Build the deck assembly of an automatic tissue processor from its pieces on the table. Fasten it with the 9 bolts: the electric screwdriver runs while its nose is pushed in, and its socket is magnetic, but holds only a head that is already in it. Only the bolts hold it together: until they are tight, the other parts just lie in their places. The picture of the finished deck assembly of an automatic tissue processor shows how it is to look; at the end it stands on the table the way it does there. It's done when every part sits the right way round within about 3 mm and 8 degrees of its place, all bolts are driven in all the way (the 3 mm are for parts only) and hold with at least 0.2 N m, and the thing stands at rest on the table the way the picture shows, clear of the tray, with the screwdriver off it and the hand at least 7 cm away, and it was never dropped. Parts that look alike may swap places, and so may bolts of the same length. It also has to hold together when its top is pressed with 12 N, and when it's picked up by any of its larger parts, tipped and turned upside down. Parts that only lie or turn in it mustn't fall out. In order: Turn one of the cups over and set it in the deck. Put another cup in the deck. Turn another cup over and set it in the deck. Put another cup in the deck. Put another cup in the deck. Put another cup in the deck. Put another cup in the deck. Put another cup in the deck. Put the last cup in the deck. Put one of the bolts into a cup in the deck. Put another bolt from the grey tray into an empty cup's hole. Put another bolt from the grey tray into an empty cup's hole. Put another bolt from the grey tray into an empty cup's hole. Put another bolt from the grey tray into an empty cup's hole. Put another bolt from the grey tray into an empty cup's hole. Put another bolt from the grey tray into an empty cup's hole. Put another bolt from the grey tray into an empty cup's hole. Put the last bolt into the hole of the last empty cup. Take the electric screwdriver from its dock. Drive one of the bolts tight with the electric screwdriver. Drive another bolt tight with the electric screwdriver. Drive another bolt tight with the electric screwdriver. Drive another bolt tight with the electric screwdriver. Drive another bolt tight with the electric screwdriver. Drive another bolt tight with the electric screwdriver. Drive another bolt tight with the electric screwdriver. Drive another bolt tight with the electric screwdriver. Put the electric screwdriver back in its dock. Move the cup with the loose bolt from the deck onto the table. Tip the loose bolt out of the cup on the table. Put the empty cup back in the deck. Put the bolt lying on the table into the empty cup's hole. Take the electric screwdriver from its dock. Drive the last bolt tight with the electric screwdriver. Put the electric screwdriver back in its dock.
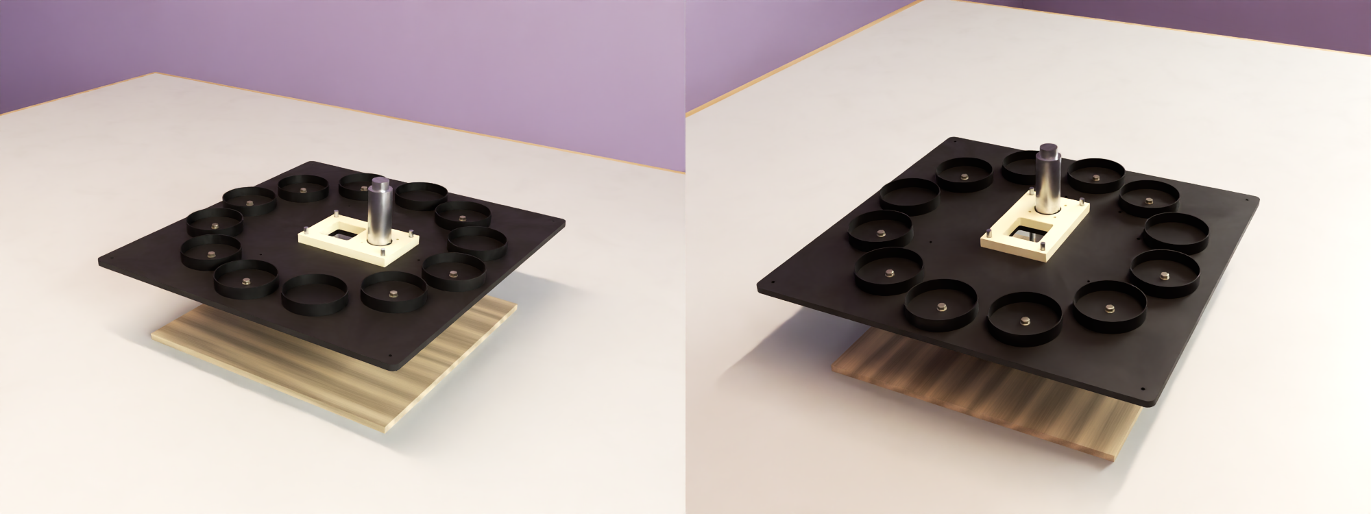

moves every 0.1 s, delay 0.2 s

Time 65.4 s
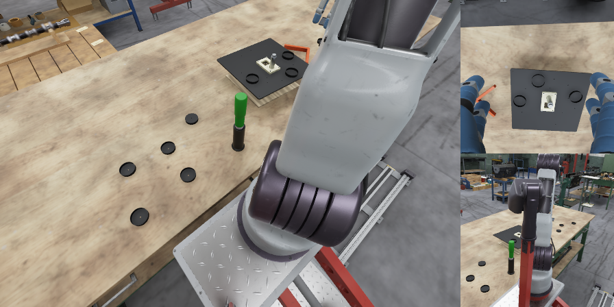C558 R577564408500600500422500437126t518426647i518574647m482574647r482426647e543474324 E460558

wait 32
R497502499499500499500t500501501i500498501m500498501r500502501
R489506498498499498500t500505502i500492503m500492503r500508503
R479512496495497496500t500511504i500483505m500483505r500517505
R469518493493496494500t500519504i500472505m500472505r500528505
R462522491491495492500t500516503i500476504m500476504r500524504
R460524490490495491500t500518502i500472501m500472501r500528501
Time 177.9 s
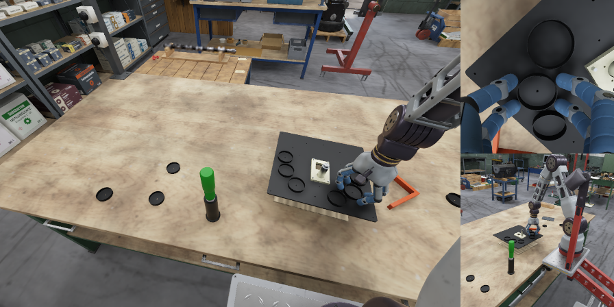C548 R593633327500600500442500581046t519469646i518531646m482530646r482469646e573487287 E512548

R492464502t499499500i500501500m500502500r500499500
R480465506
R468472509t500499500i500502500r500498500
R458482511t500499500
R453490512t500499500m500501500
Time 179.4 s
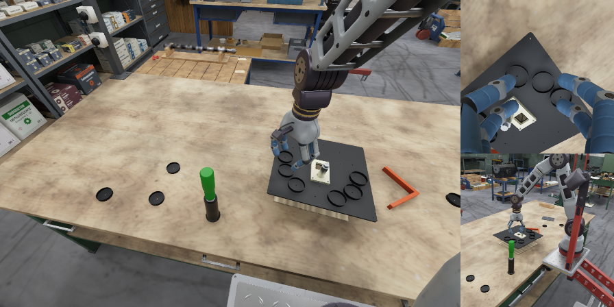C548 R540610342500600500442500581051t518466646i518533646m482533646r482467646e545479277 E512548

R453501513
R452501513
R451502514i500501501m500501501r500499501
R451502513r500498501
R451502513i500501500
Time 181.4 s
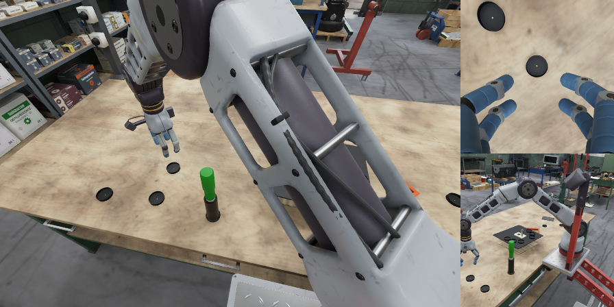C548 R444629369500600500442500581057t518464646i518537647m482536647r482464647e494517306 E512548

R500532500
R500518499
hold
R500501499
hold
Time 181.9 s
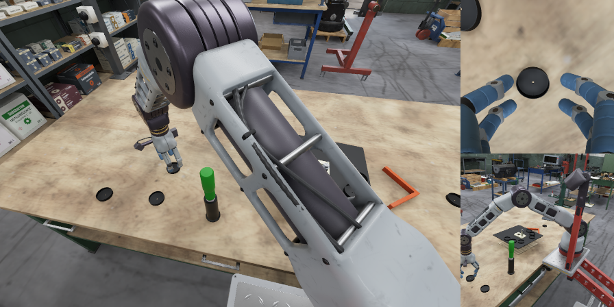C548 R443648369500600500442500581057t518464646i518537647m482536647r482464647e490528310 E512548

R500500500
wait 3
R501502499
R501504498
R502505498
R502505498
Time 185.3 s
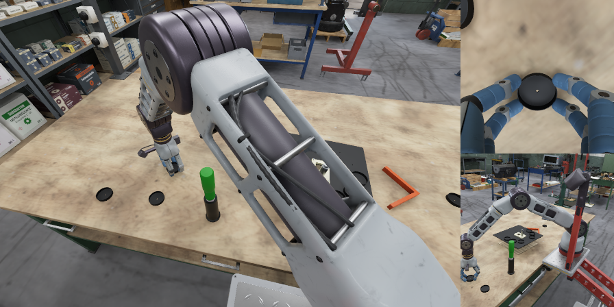C548 R444655368500600500442500581037t518473647i518526646m482527647r482473647e489531311 E512548

Rt500508498i500489497
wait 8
R501497500
R502491501
R507485501
R515482502
R523478502
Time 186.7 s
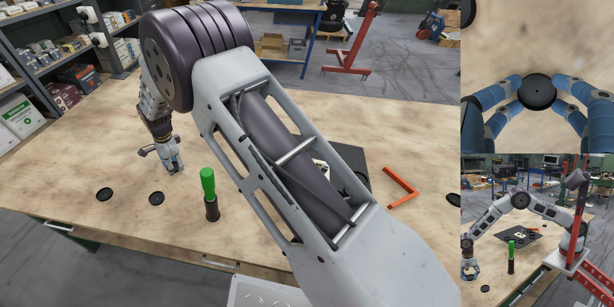C548 R444653368499600500442500581035t519474646i518525646m482526646r482474646e489530311 E512548

R529476502
R533474503
R537475503
R541475504
R543476504
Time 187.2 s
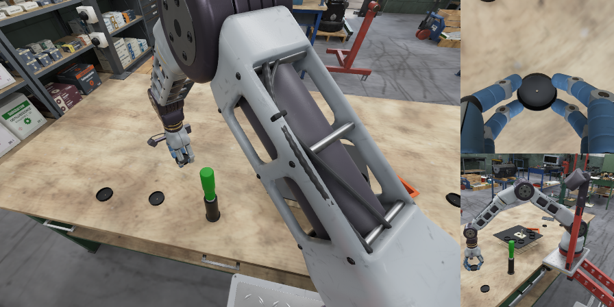C548 R457641369499600501442499581035t519474646i518525646m482526646r482474646e498518309 E512548

R544479504
R545482503
R547486504
R548488506
R548491507
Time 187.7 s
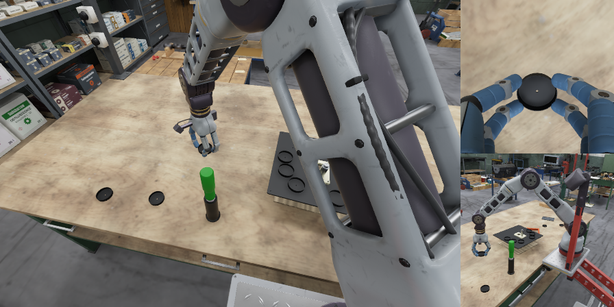C548 R480630371499600501442499581035t519474646i518525646m482526646r482474646e513506307 E512548

R549494506
R550497505
R551499505
R550500505
R550502505
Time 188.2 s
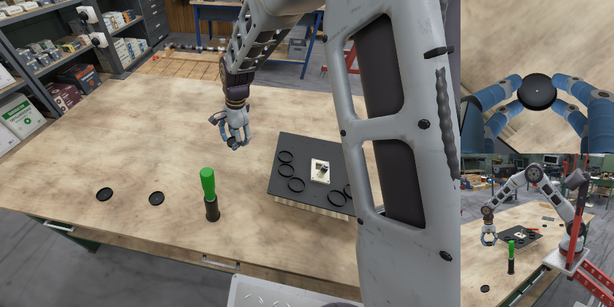C548 R506625374499600500442499581035t519474646i518525646m482525646r482474646e527500306 E512548

R550503505
R550504506
R549504506
R549505505
R549505505
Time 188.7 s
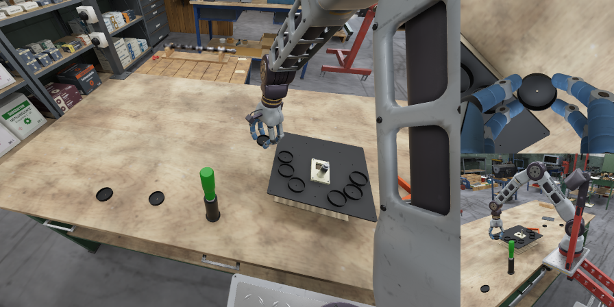C548 R533626376499600500442499581035t519474646i518525646m482525646r482474646e541499308 E512548

R549505506m501488497r501512497
R544504505m501488497r501512497
R533503503m501488497r501512497
R520502501m501488497r501512497
Rm501488497r501512497
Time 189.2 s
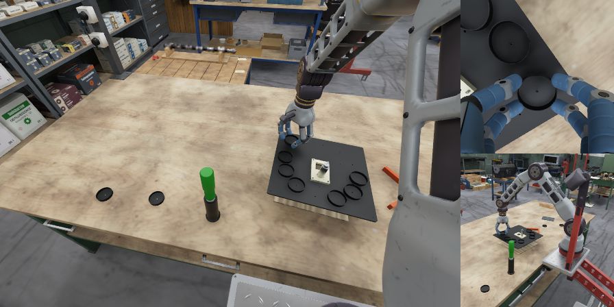C548 R558629379499600500442499581035t519474646i518525646m482525646r482474646e554501310 E512548

R502500501500500499500m501488497r501512497
Rm501488497r501512497
Rm501488497r501512497
Rm501488497r501512497
Rm501488497r501512497
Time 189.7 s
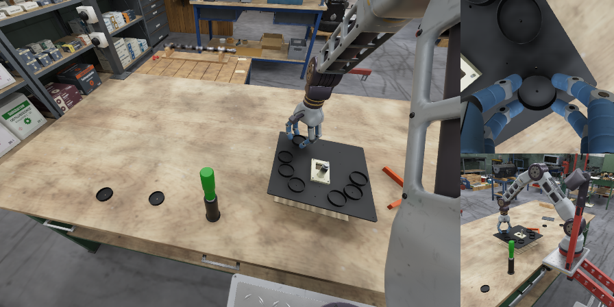C548 R564629379500600500442500581035t519474646i518525646m482525646r482474646e556502311 E512548

Rm501488497r501512497
Rm501488497r501512497
R499500499i500488497
R498500498
R496500497
R496501497
R495501497
R495501496
R495500496
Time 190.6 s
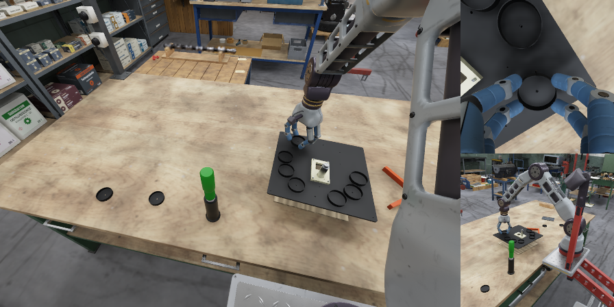C548 R562629378500600500442500581035t519474646i518525646m482525646r482474646e556501310 E512548

R496500497
R496501497
R496501496
R496501496
R496501497
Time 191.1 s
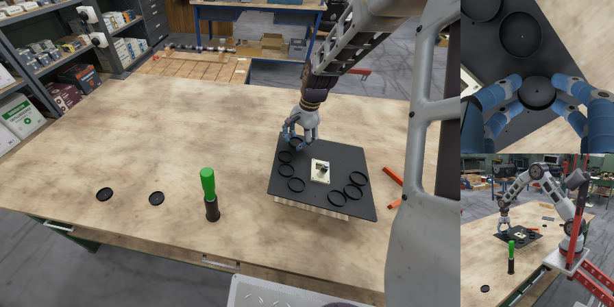C548 R560630376500600500441500581035t519474646i518525646m482525646r482474646e554500310 E512548

R497503498
R498504499
R499505499
R500505500
R500504500
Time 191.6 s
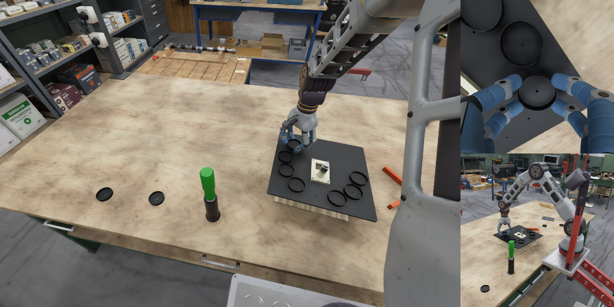C548 R558631375500600500442500581035t519474646i518525646m482525646r482474646e554500310 E512548

R500503500
R500502500
R500502500
R500502500
hold
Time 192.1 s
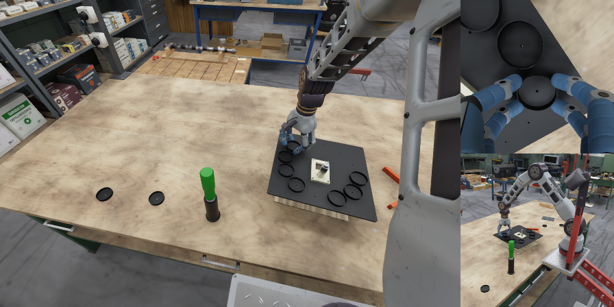C548 R558633375500600500442500581035t519474646i518525646m482525646r482474646e554501311 E512548

R500501500
R500501500
R500502500
R500500500
hold
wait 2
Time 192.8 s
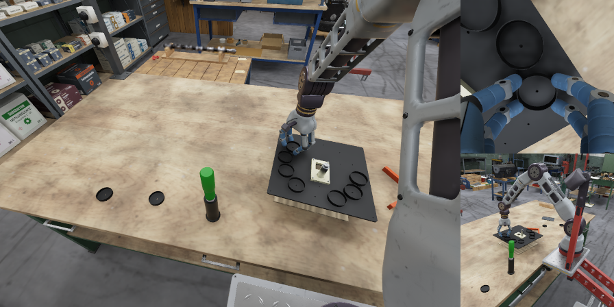C548 R558634375500600500442500581035t519474646i518525646m482525646r482474646e554502311 E512548

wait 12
Rt500506498i500491497m500490497r500510497
Rt500502499i500496499m500496499r500504499
Rt500499500i500501500m500501500r500499500
hold
Rt500499500i500501500m500501500r500499500
Rt500499500i500501500m500501500
Rt500497500i500503500m500503500r500498500
Rt500496500i500504500m500504500r500496500
Rm500505500r500495500
Rt500499500m500502500r500497500
Rr500499500
hold
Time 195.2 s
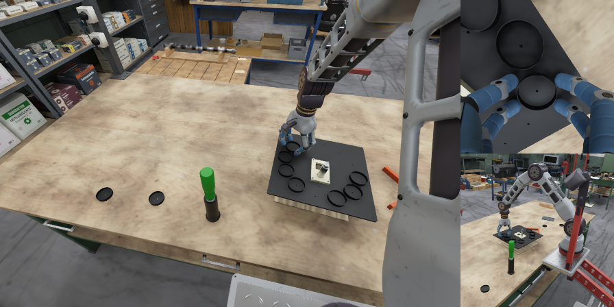C548 R558634375500600500442500581045t519469646i518530646m482530646r482469646e554501311 E512548

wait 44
R500495500
R500488499t500499500
R492483497i500501500m500501500
R480482494
R467486490t500499500i500502500m500502500r500499500
R460493486
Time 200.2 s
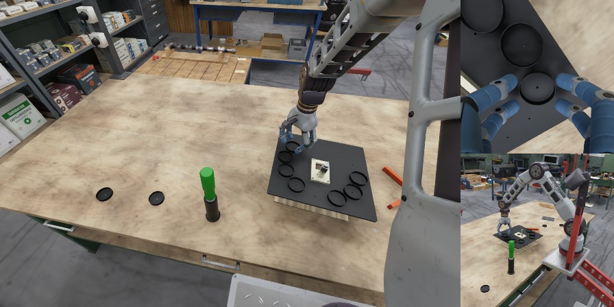C548 R557630374500600500442500581047t519468646i518531646m482531646r482468646e553499308 E512548

R456498485t500499500
R454498485t500499500m500501500
R453498484i500501500r500499500
R453499483t500499500m500501500
R454500484
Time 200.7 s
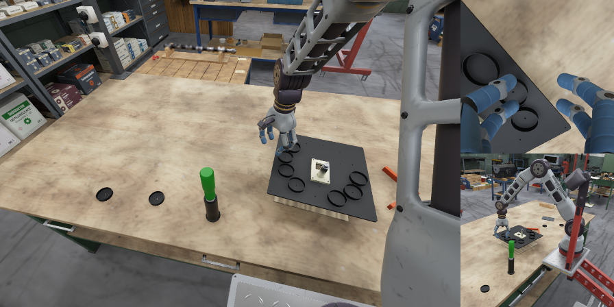C548 R536625368500600500442500581049t519467646i518533646m482533646r482467646e542494303 E512548

R455499485t500499500i500501500m500501500r500499500
R455499486
R455500485t500499500m500501500
R454501486i500501500
R454501486m500501500r500499500
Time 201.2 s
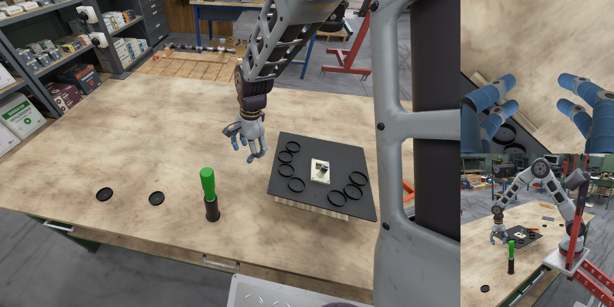C548 R511625360500600500442500581051t519466646i518534646m482534646r482466646e530493298 E512548

R454501486t500499500
R454501485i500501500m500501500
R454502484r500499500
R455502484t500499500i500502500m500501500
R455503484
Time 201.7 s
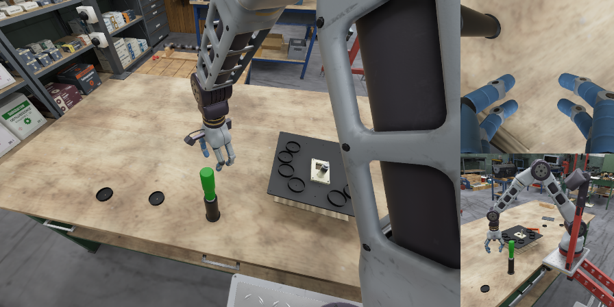C548 R486625352500600500442500581053t519465646i518534646m482535646r482466646e517494295 E512548

R454503484m500501500r500499500
R454503485
R455504485t500499500m500501500r500498500
R455506485
R454508485m500501500
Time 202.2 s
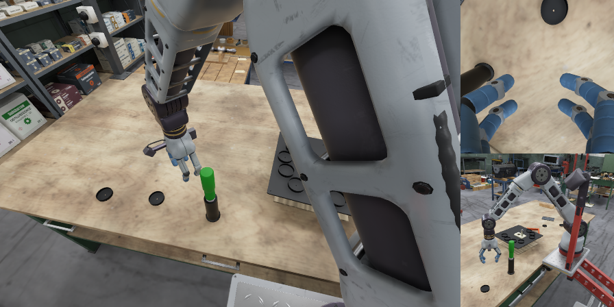C548 R462627344500600500442500581056t519464646i518536646m482535646r482465646e504498291 E512548

R455513486
R458520487
R470530491
R484539495
R495537498
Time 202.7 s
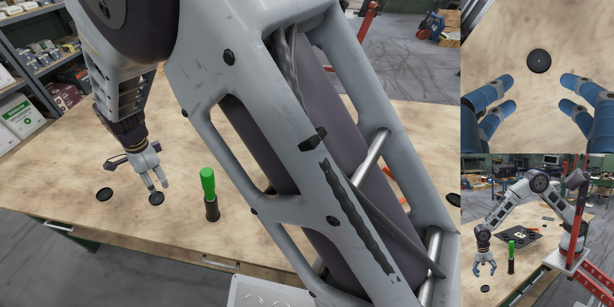C548 R438633336501600500442500581056t519464646i518536646m482536646r482463646e490506290 E512548

R500528499
R501516499
hold
hold
hold
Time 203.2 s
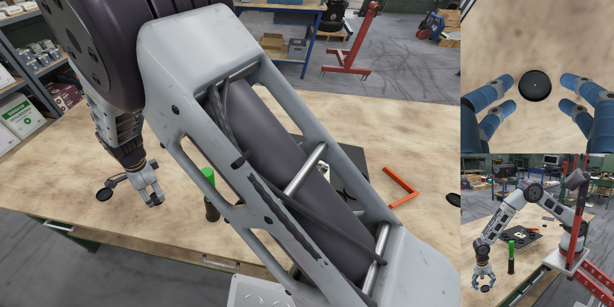C548 R434649335500600500442500581056t519464646i518536646m482536646r482463646e482516293 E512548

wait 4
R501501500
R502503500
R502505500
R502505500
R502505500
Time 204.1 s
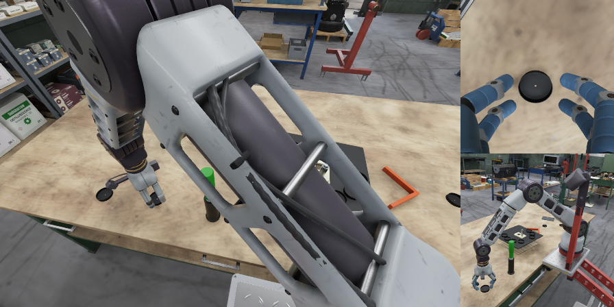C548 R434649335500600500442500581056t519464646i518536646m482536646r482463646e482516294 E512548

R502505500
R502505500
R501505500
R500505500
R500505500
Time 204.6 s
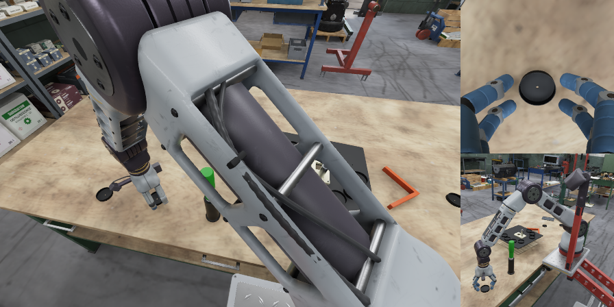C548 R435652335500600500442500581056t519464646i518536646m482536646r482463646e482518294 E512548

R500504500
R500503500
R500502500
R500502500
R500502500
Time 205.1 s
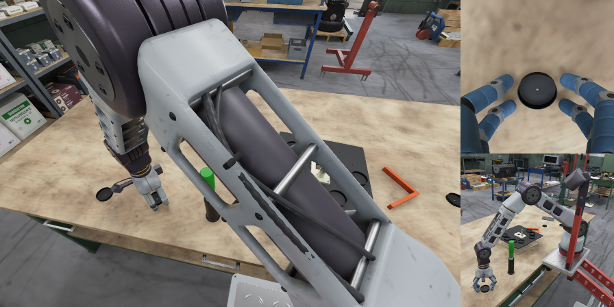C548 R436654335500600500442500581056t519464646i518536646m482536646r482463646e481519295 E512548

hold
R500500500
Rm500501501r500500501
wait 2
Rm500501500
Rt500502501i500498501m500498500r500502500
R500500500t500505501i500495501m500494500r500506500
Rt500508501i500491501m500491500r500509500
Rt499510500i500489500m500488500r500512500
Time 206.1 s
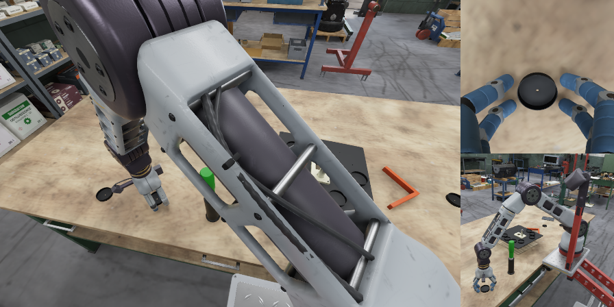C548 R436655335500600500442500581055t519465647i518536647m482536647r482463647e481519295 E512548

Rt499511500i500488500m500488500r500512500
Rt500504499i500495499m500495499r500505499
Rt500506498i500491497m500491497r500508497
Rt500509496i500485495m500486495r500513495
Rt500510497i500486496
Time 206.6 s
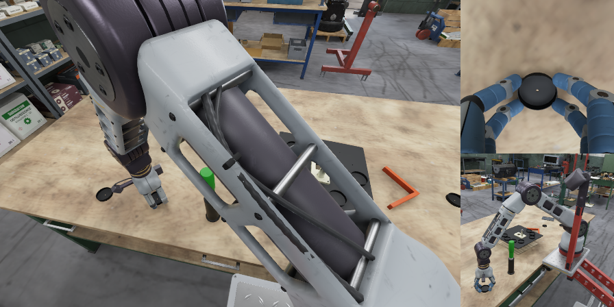C548 R436655335500600500442500581037t519474647i518527647m482527647r482473647e481519295 E512548

Ri500487496
Rr500512497
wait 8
R500499500
R501493500
R504487501500501500500
R510483504500502500500
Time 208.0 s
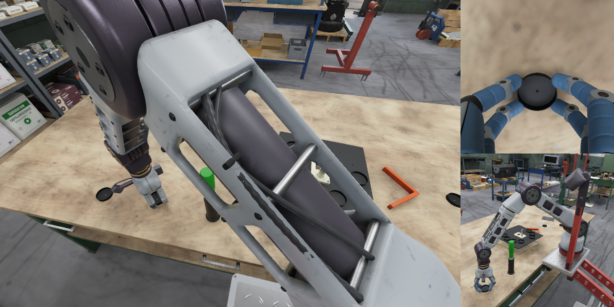C548 R436654335500600500442500581035t519474646i518525646m482525646r482474646e481519295 E512548

R517481507500504500500
R522479510500505500500
R526477513500506500500
R529476515500506500500
R533475515500506500500
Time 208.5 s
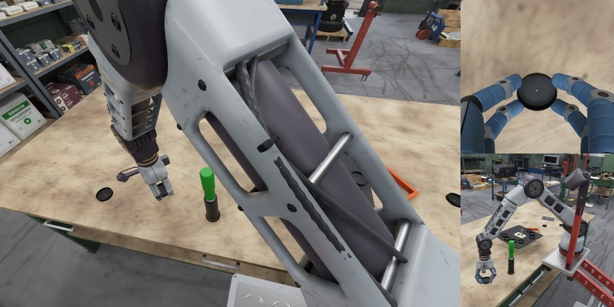C548 R444645338500600500447500585035t519474646i518525646m482525646r482474646e488512294 E512548

R535474516500507499500
R536473516500508499500
R538474515500508500500
R540475513500509500500
R542478511500509499500
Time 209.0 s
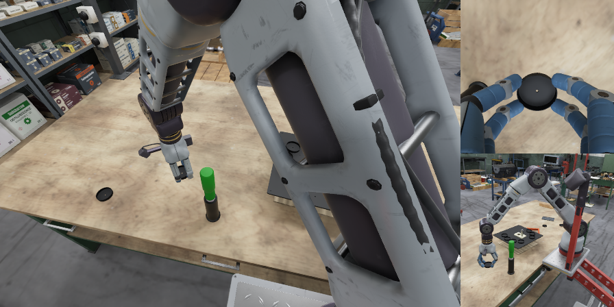C548 R462631346500600500458499591035t519474646i518525646m482525646r482474646e501501294 E512548

R544481509500510499500
R546485506499510500500
R547488504499510500500
R547491502500510499500
R548493500500511499500
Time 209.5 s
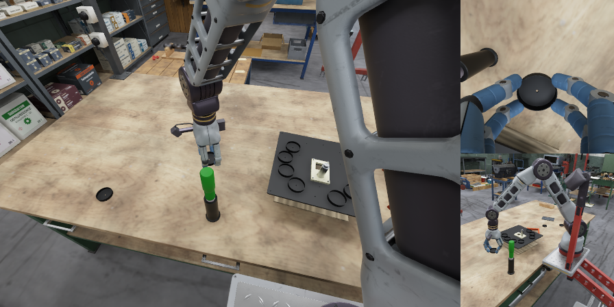C548 R485621351499600500475500597035t519474646i518525646m482525646r482474646e517492292 E512548

R549497497500511499500
R549500495500511500500
R549502494500511500500
R549503492500511499500
R547503490500511499500
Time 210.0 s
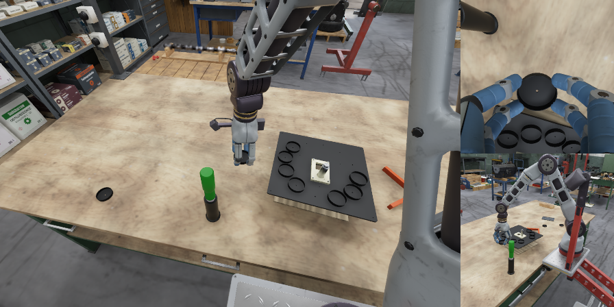C548 R511618349499600500495500600035t519474646i518525646m482525646r482474646e530487289 E512548

R546502487500510499500
R546504484500510499500
R546506481500510500500
R543508479500510500500
R540509477500510499500
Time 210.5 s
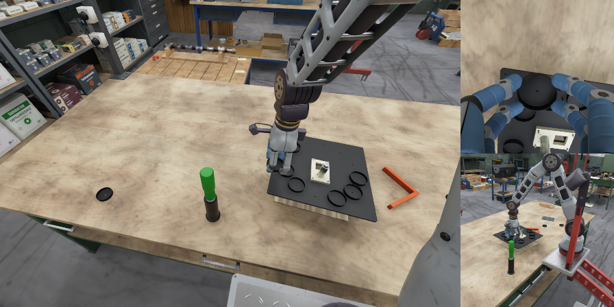C548 R536620342500600500514500599035t519474646i518525646m482525646r482474646e542483285 E512548

R539511475500510499500
R539512474500510499500
R539512474500509500500
R538512475500508500500
R530509479500507499500
